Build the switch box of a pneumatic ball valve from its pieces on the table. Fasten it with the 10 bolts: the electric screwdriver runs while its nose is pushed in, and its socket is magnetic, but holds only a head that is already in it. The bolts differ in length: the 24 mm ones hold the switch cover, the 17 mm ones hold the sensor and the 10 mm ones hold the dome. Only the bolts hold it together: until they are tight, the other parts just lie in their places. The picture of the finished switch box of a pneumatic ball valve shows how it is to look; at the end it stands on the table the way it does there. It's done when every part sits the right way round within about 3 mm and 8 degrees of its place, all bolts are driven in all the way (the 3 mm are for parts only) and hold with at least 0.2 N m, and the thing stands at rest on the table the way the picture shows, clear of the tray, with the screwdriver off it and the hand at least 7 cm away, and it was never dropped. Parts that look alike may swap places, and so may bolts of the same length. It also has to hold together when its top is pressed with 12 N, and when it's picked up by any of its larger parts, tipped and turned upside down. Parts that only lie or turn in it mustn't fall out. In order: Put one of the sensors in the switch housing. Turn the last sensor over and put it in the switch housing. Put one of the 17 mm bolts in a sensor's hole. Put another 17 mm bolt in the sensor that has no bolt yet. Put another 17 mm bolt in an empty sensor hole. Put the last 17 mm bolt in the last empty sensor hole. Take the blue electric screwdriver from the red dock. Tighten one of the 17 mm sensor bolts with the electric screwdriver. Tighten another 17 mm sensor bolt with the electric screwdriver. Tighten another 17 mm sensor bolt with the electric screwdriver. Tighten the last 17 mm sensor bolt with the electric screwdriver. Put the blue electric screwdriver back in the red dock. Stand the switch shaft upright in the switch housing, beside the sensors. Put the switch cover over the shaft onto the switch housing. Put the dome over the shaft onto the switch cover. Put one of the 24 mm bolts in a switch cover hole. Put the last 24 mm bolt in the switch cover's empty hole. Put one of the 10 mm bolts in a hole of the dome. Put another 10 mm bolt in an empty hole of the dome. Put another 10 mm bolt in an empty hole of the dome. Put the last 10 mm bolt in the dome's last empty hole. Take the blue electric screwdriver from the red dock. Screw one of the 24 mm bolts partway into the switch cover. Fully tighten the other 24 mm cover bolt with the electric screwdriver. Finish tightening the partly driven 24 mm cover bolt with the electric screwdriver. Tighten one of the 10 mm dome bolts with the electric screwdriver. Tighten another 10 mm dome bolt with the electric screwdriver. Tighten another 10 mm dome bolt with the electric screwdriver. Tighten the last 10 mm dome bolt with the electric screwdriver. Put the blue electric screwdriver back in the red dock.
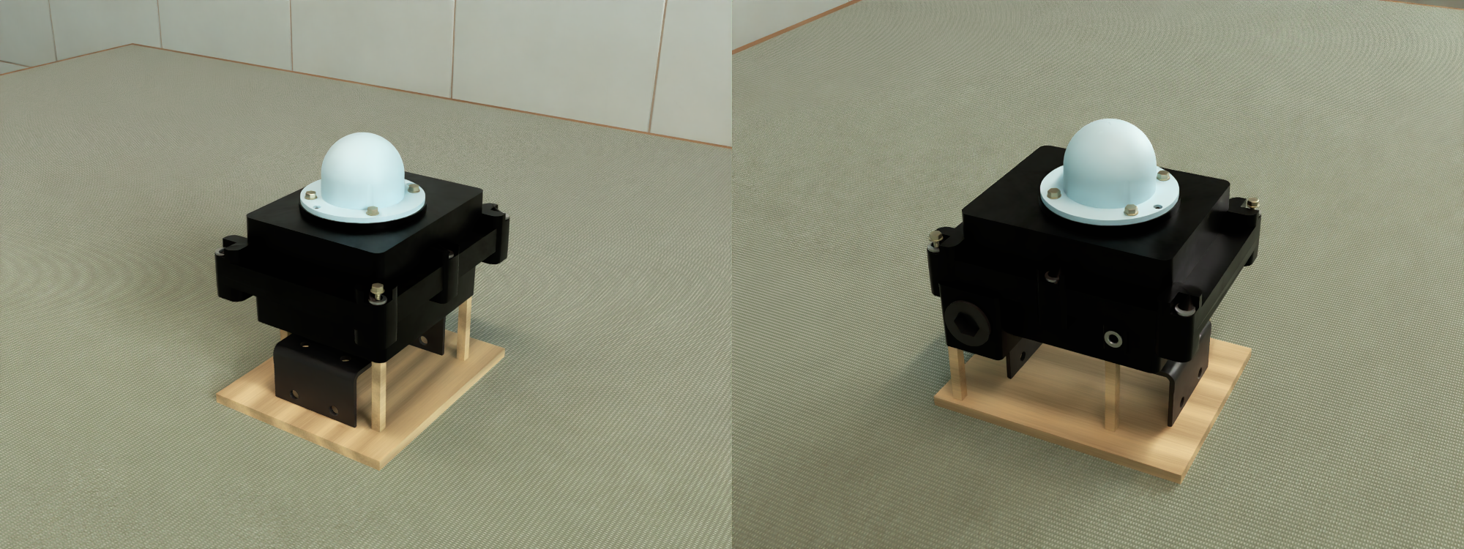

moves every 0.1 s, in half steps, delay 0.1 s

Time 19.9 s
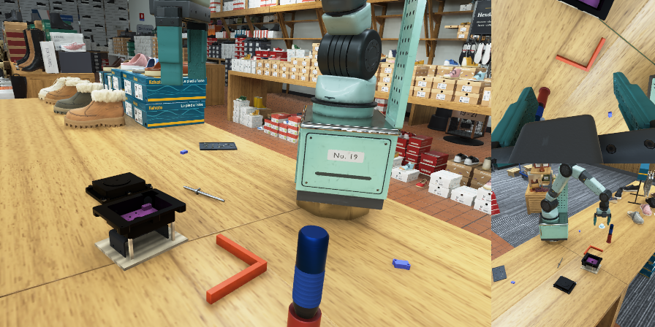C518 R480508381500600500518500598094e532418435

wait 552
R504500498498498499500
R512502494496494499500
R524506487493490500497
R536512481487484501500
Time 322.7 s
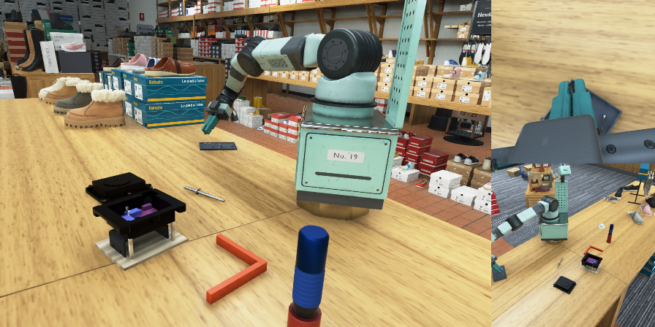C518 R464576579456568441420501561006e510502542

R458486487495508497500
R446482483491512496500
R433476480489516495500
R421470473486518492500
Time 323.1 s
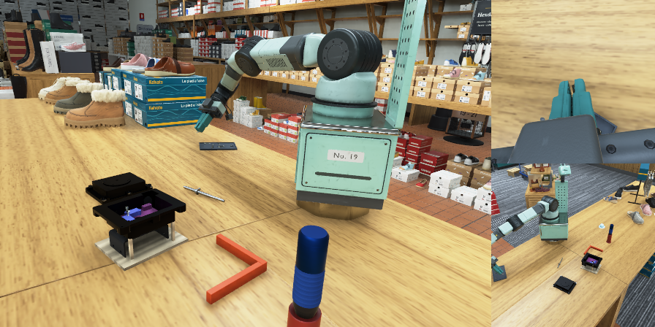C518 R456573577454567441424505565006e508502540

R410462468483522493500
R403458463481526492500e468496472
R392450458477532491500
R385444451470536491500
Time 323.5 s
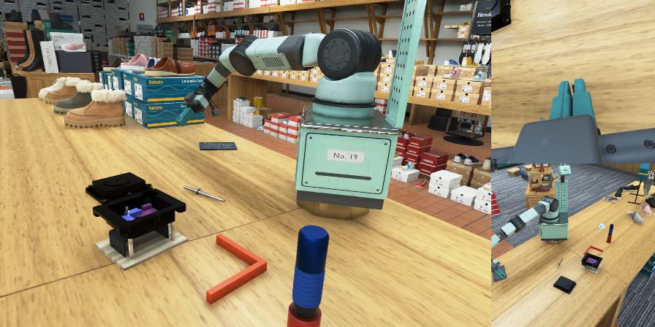C518 R437566570449563442436517575006e503501536

R371430440461544492500
R356416430452556495500e442448437
R358408426447560499500
R376414429446560503500
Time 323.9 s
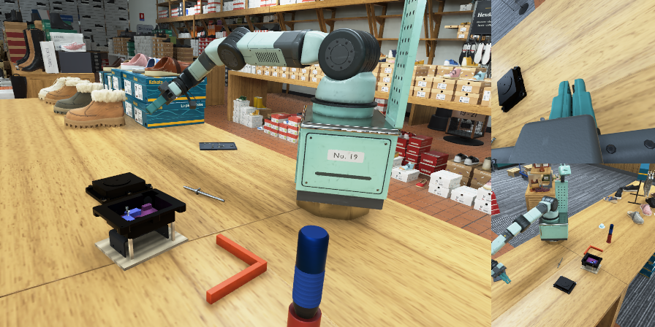C518 R410552557434551445464543583006e493495526

R394422435449558510500
R409430435450556516500e466426420
R417434434452552520500
R434444438459546520500
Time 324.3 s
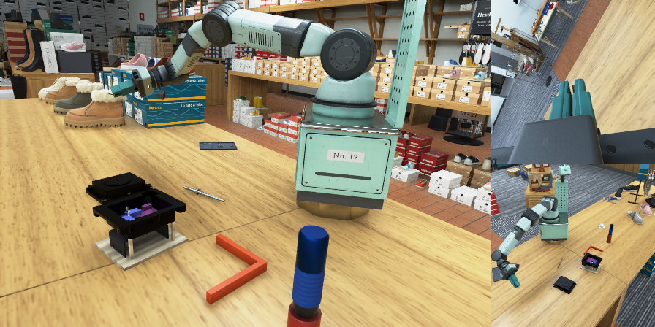C518 R386534542411527463493572569006e484478510

R447454443466538520500e487460439
R457462443471532521500
R465472448475528521500e487486446
R473478451479524519500
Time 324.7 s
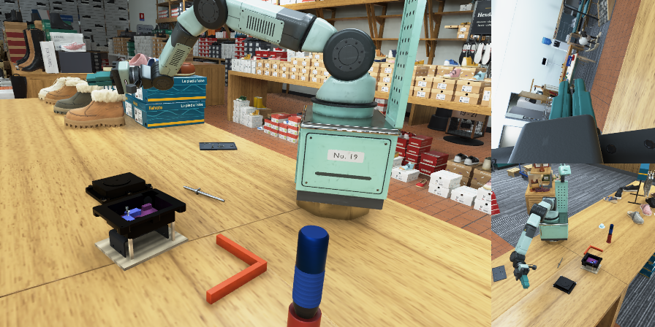C518 R375525531402508483499587550006e481470497

R479482451481520516500e488496452
R484486454484516516500
R487490456488512514500e489506457
R491496461489512512500
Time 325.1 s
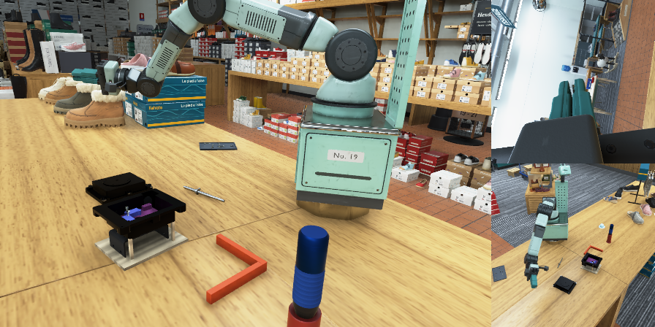C518 R370520519400493501493593535006e479468487

R494496464492508511500e491506464
R498498472494506508500
R499500480497504505500
R500500490498502503500
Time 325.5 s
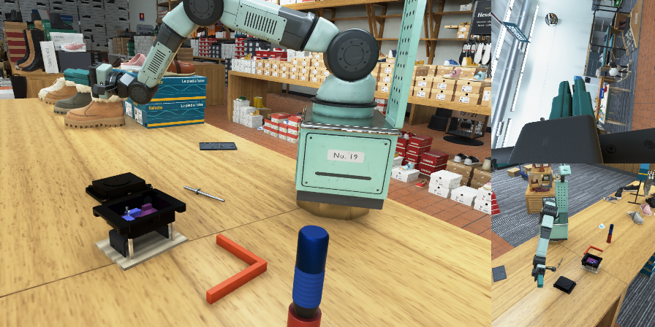C518 R368519512401486508489595530006e477470480

R498500496
hold
hold
hold
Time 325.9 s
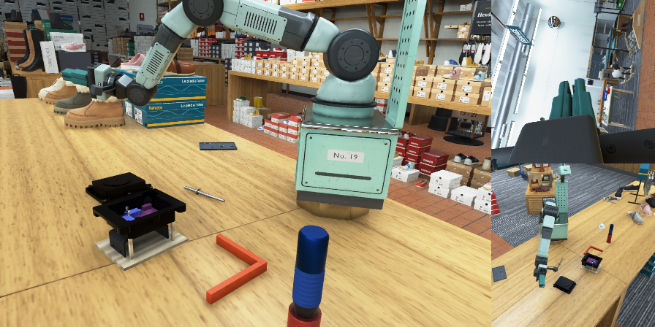C518 R368519510402484509488595529006e477470479

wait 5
R500500497
R500500493498502499500e499498487
R499502487497504498500
R498504479495504494500e500490473
R500504473493506493500
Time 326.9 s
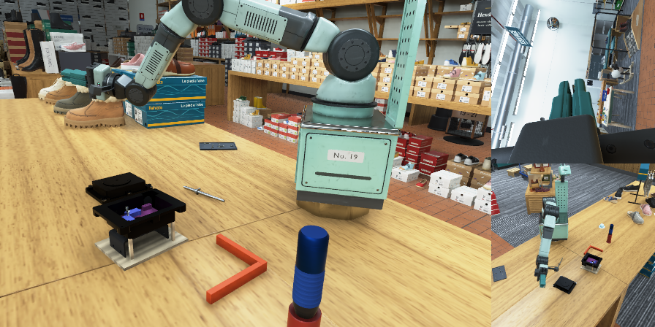C518 R368519509402485510489595528006e477470477

R501506461491508491500e503482458
R504514453488510489500e504480449
R505516447486512485500e507478441
R511520444483514483500
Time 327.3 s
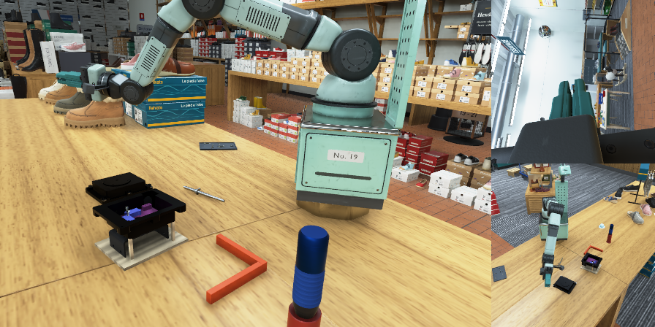C518 R368521503401491515495597524006e478466469

R515524442480516483500e514474439
R518524440478518482500
R520526441477520481500e518478440
R523526443474520481500
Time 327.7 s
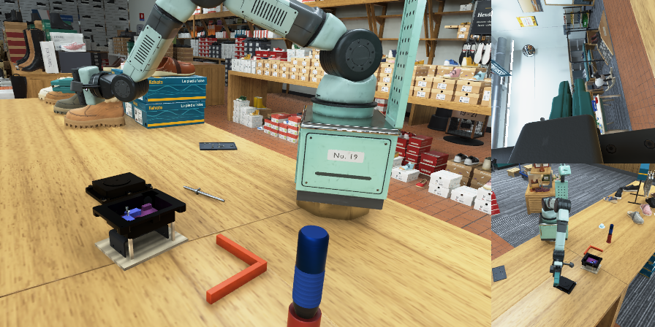C518 R371526489404508527511599508006e480461456

R525528444473520483500
R527528448474522484500e520486448
R528528451474522484500
R529526452473520486500e519492452
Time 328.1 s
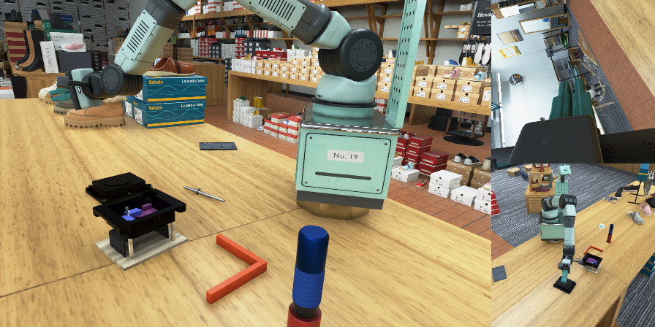C518 R376531479410524536521597489006e485457446

R530524455472520488500
R528522456474520489500
R527522458475520490500e517496466
R531524456474520491500e517496466
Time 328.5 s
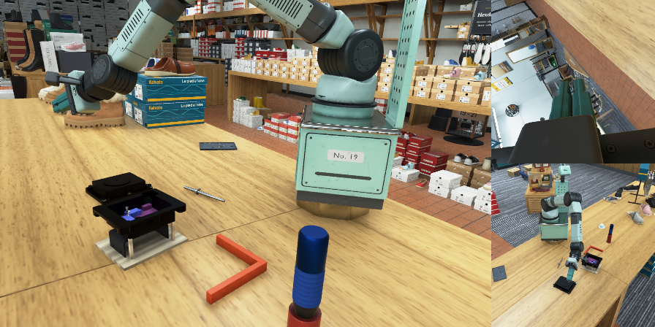C518 R383537468420542543528589465006e488455437

R534524456471520492500e516494474
R535524454469522492500e516490482
R544528445464526492500e515488486
R561536428456532493500
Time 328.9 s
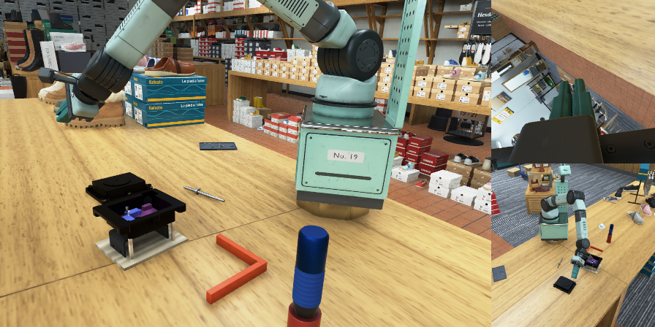C518 R390542458430556544526578443006e492454431

R582546409445540495500e515470510
R592548401442542498500e509468521
R588540411450538501500e508472523
R580530425460532504500e510478514
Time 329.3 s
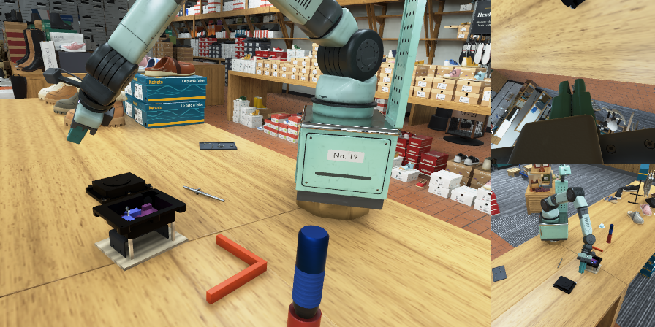C518 R406550440443573537509551414006e495449432

R575526433467528506500e512484501
R570524439472522505500e514486490
R569522444477520505500e517490483
R566518451481518506500
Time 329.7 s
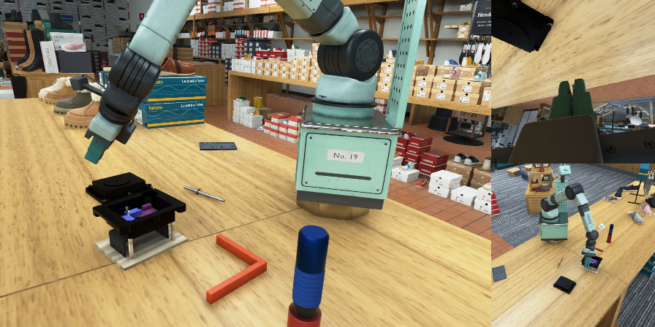C518 R422556425447580528489527404006e498445432

R565516453482516504500e519492477
R561516460484516506500
R557514465487516505500
R554512465489512505500
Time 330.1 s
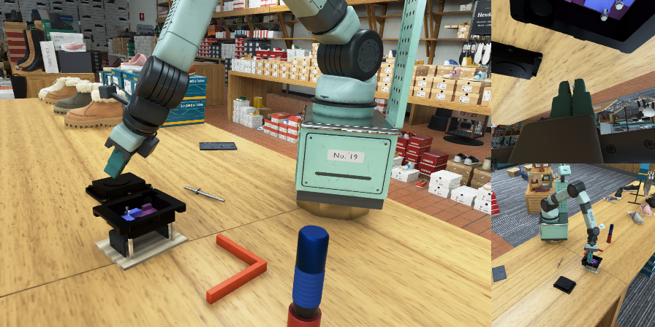C518 R436560415447581524476513404006e502443427

R551510470489512505500
R546508474490510503500
R541506477493508503500
R537506479493508503500
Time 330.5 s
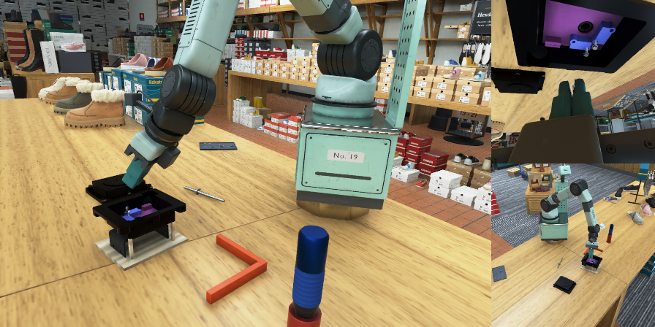C518 R447562409446581522467504406006e507442422

R532506483496506502500
R523504489497504500500
R515502493497504500500
R507500497
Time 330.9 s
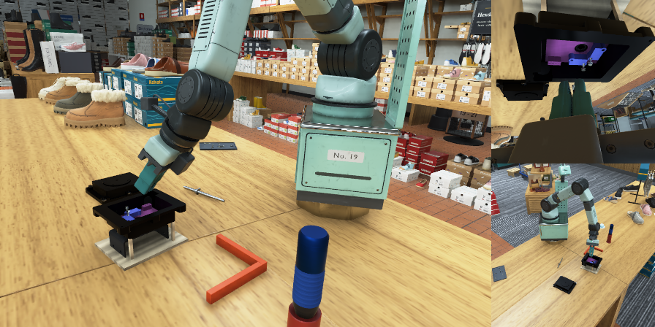C518 R453563406446581522464501407006e510442419

hold
hold
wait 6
R500502500
R500508500
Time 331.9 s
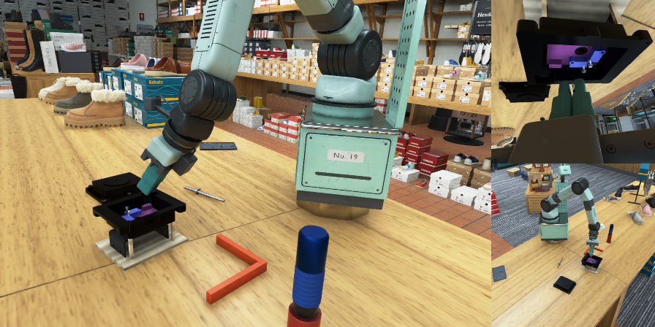C518 R455563405446581522462500407006e510442419

R500516500
R500524500
R500528500
R500526500
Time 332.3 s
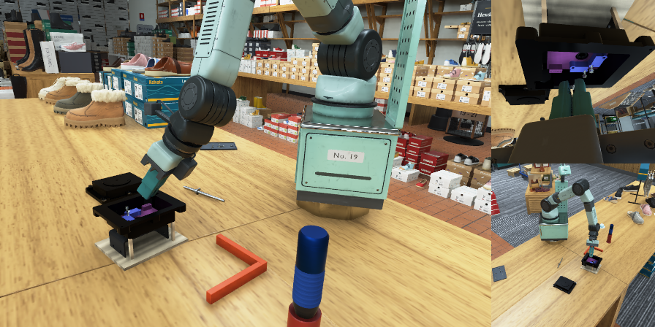C518 R455566405446581522462500407006e509444417

R500518500
hold
R500502500
hold
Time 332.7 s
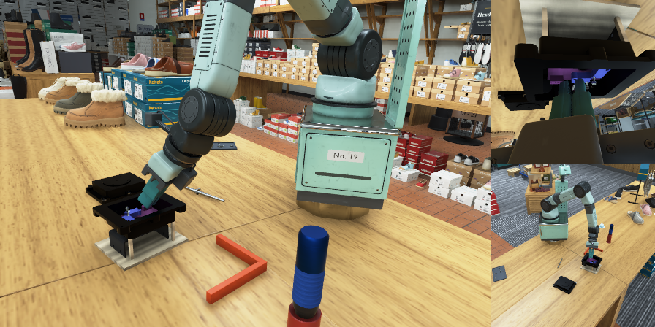C518 R455570405446581522462500407006e508447416

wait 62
R499502502502500501500
R497502500
R494504501503500500500
R492506501504500498500
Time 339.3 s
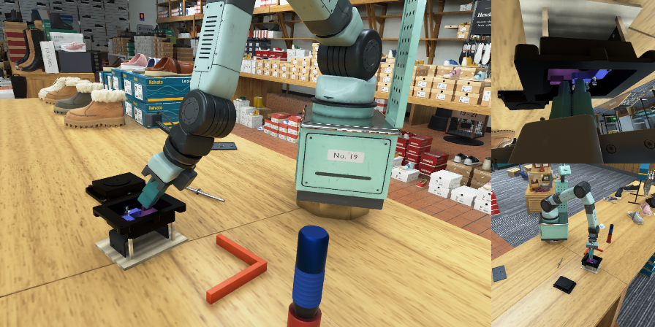C518 R454570405445581523462500407006e508447415

R490508503504500498500
R492506501504500498500
R493506503503500500500
R496506502
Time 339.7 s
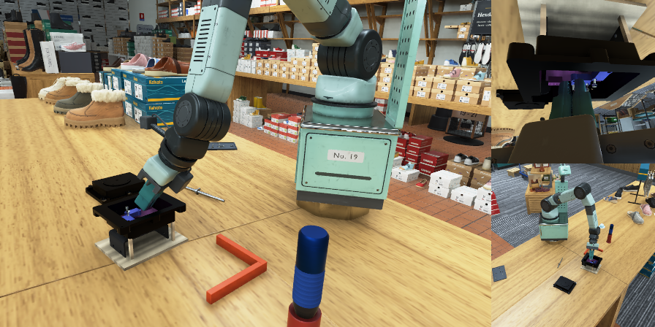C518 R453571406446581525462503407006e506449415

hold
R500504500
R500504500
R500504500
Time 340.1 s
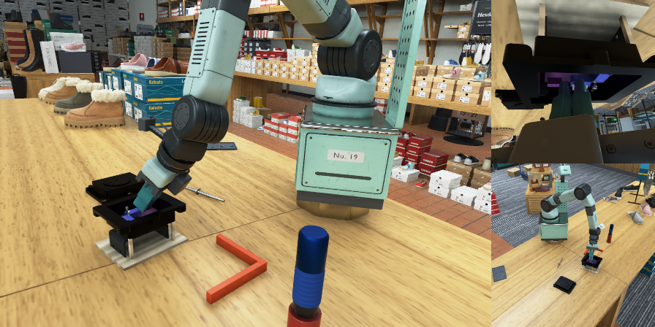C518 R452573406446581525462504407006e506450415

hold
hold
hold
R500502500
hold
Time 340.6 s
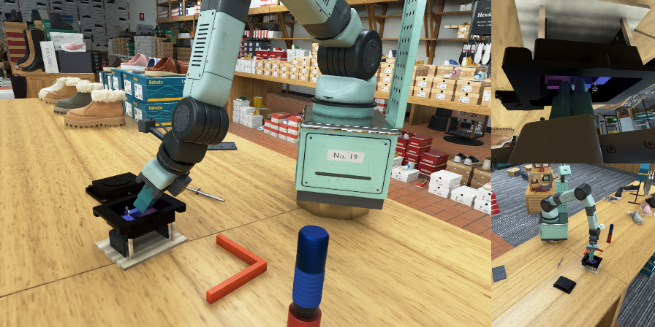C518 R452573406446581525462504407006e505451414

hold
R500502500
hold
hold
hold
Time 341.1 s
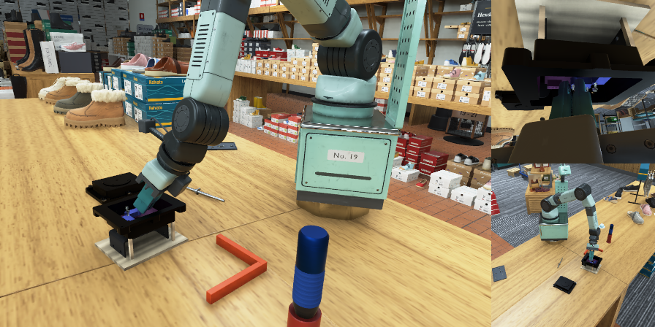C518 R452573406446580525462504407006e505451414

hold
R500500500
hold
hold
hold
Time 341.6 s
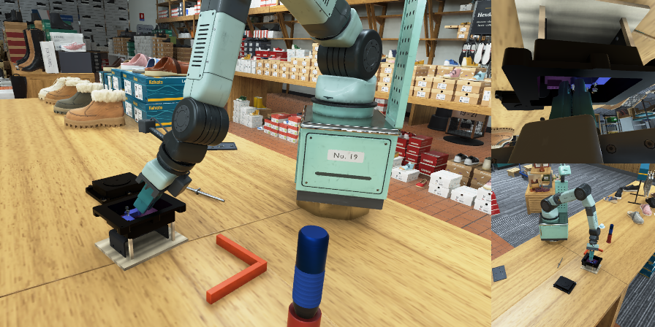C518 R452573406446581525462504407006e505451414

hold
Re481502521
hold
hold
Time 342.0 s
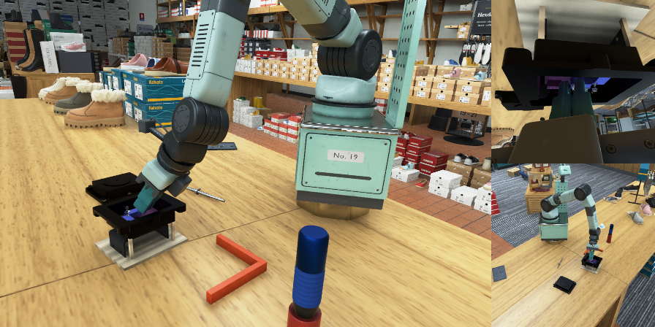C518 R452573406446581525462504407006e504451416

hold
hold
hold
hold
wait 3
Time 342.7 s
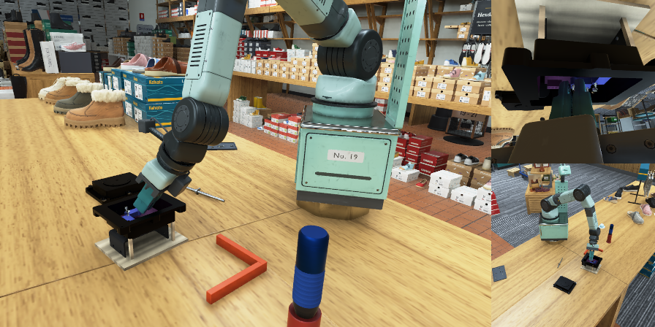C518 R452573406446581525462504407006e503451417

hold
hold
hold
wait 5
R500498500
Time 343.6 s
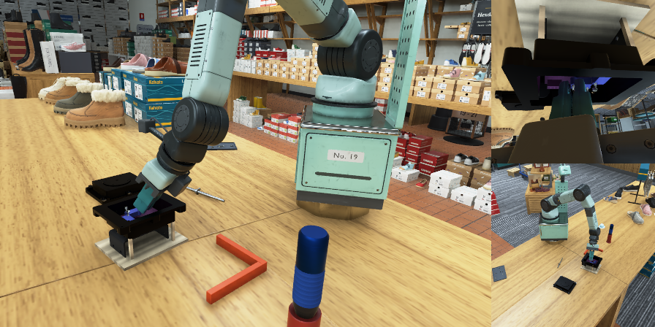C518 R452573406446581525462504407006e503451417

hold
hold
R501500498
R501502498
hold
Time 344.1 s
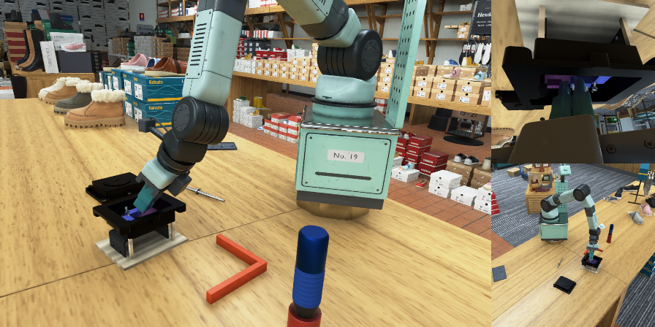C518 R452573406446581525462504407006e503451417

hold
hold
R500502500
hold
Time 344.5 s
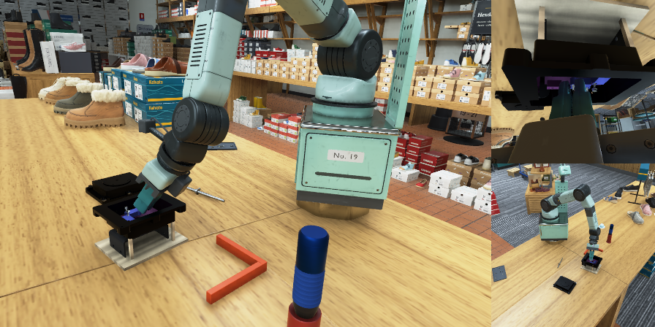C518 R452573406446581525462504407006e503451417

R500502500
hold
hold
R500502500
hold
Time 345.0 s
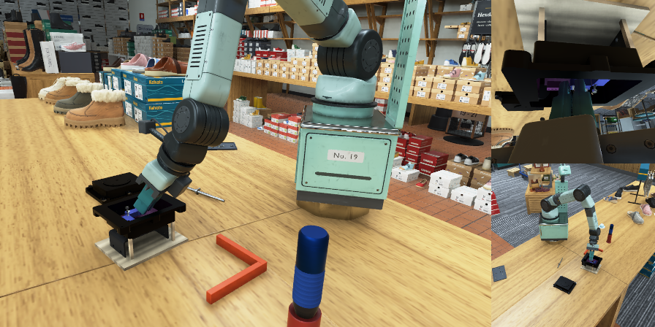C518 R452574406446581525462504407006e503451417

hold
hold
R500502500
hold
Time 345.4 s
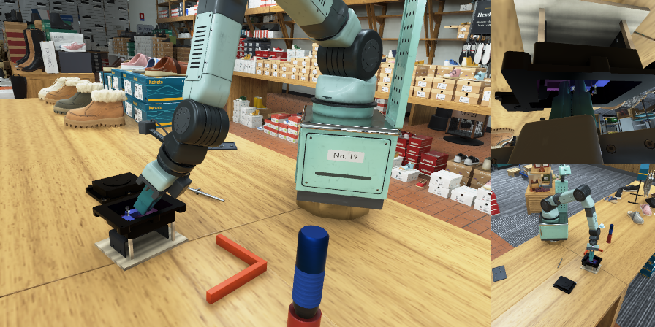C518 R452574406446581525462504407006e503451417

hold
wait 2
Re487502515
hold
hold
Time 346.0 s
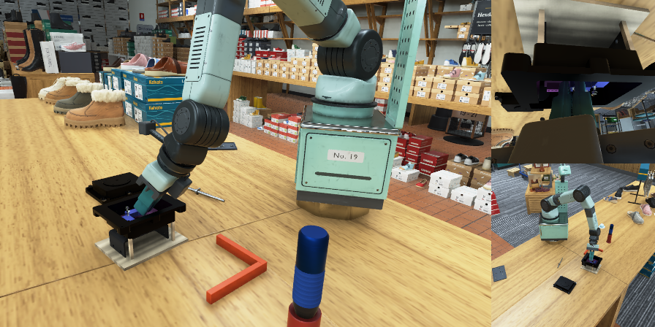C518 R452574406447581525462504408006e502452418

hold
hold
hold
hold
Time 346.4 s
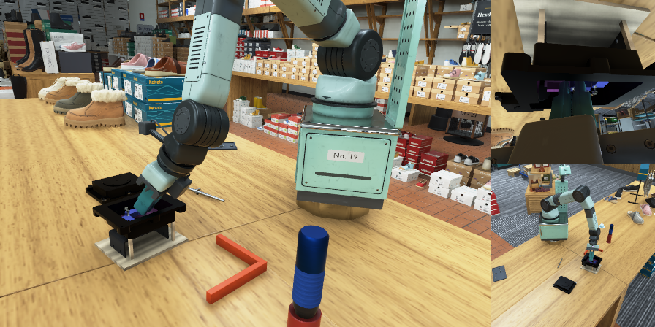C518 R452574406446581525462504407006e501452418

hold
hold
hold
hold
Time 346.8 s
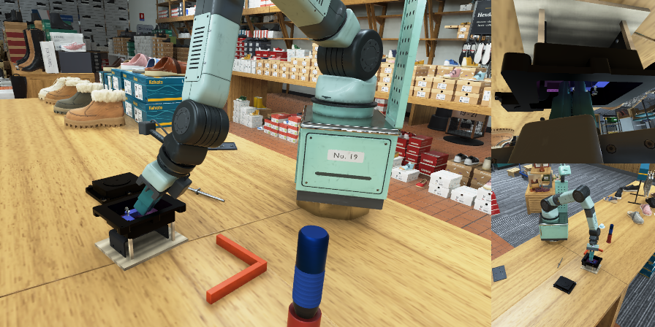C518 R452574406446581525462504407006e501452418

hold
hold
hold
hold
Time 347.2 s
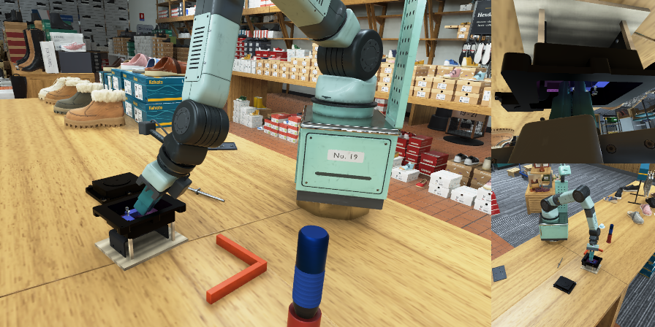C518 R452574406446581525462504407006e501452418

hold
hold
hold
hold
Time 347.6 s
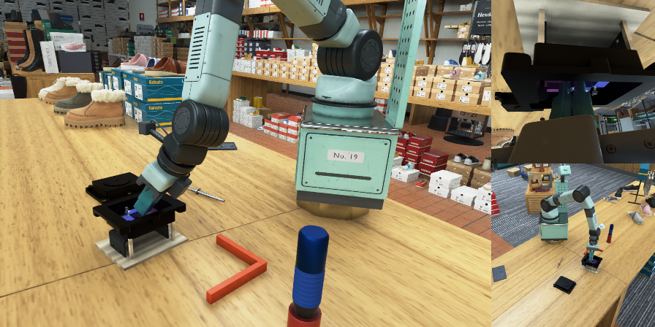C518 R452574406446581525462504407006e501452418

hold
hold
hold
hold
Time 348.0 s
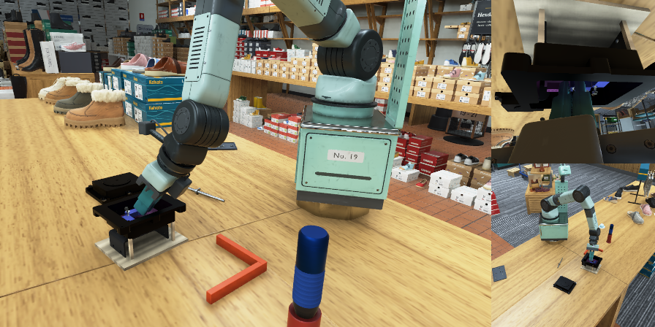C518 R452574406446581525462504407006e501452418

hold
hold
hold
hold
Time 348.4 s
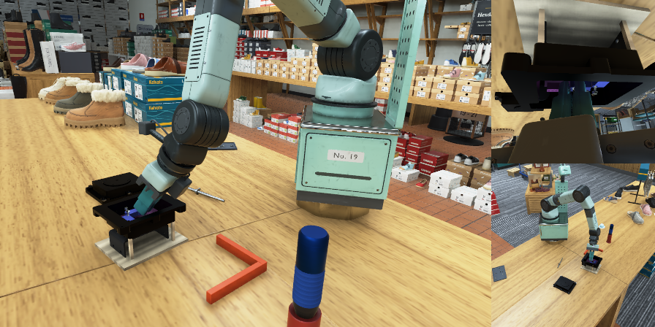C518 R452574406446581525462504407006e501452418

hold
hold
hold
hold
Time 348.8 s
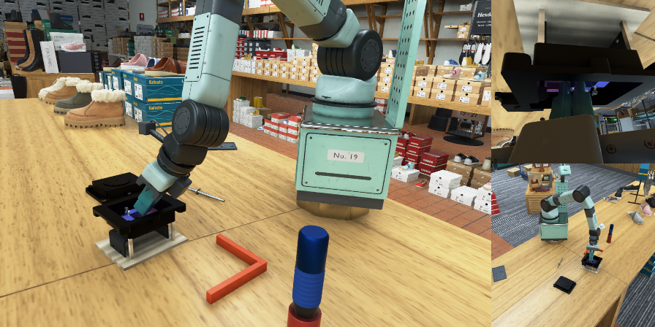C518 R452574406446581525462504407006e501452418

hold
hold
hold
hold
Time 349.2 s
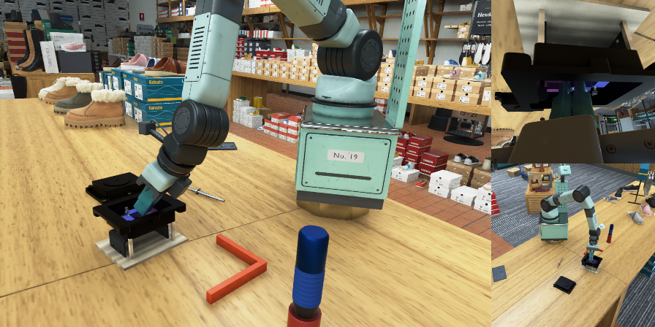C518 R452574406446581525462504407006e501452418

hold
hold
hold
hold
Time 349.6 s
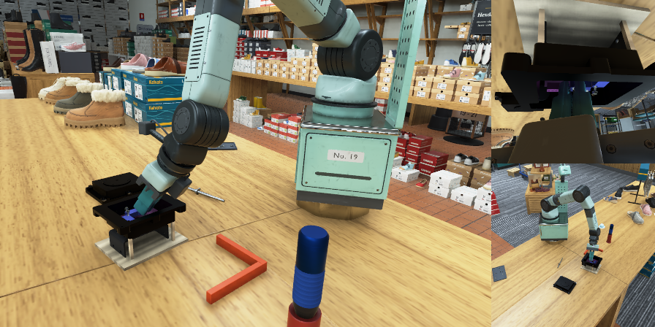C518 R452574406446581525462504407006e501452418

hold
hold
hold
hold
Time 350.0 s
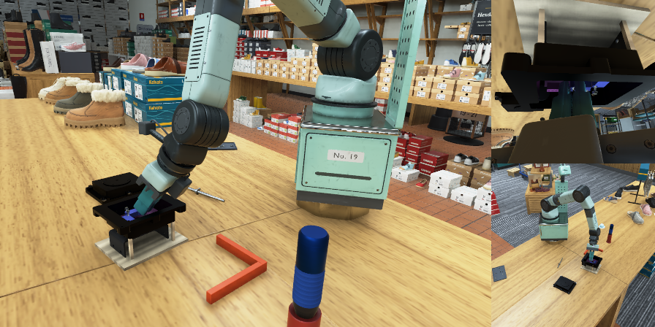C518 R452574406446581525462504407006e501452418

hold
hold
hold
hold
